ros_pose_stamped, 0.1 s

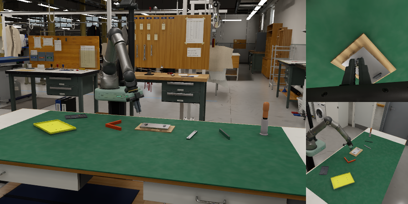R 487 374 101, 6 29 -95, -79 60 13, 6. Base. Camera 2296 905 532, -95 -23 -20, -24 97 1
pose: {position: {x: 0.4870, y: 0.3737, z: 0.1008}, orientation: {x: -0.433, y: 0.888, z: 0.120, w: 0.093}}
gripper: {position: 0.0061}
base: {forward: 0.0000, left: 0.0000, turn_left: 0.000}

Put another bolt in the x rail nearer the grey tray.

pose: {position: {x: 0.4930, y: 0.4067, z: 0.0888}, orientation: {x: -0.470, y: 0.869, z: 0.094, w: 0.124}}
gripper: {position: 0.0000}
